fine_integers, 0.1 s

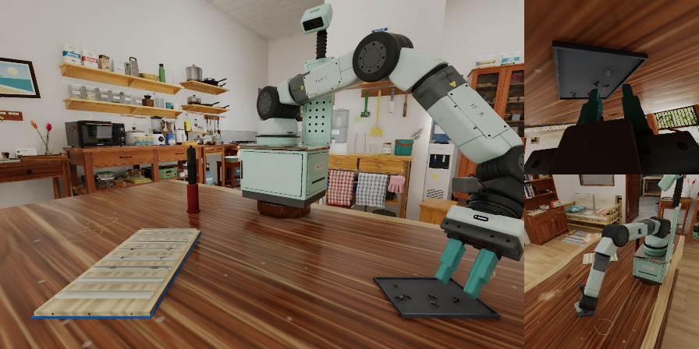R 275 472 41, 56 -30 -77, 47 88 0, 28. Camera 739 405 270, -82 -55 -16, -56 83 1
27474,47191,4069,5998,23941,-2164,2849

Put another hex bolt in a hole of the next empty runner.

27203,47372,4085,5481,21861,-2665,2849
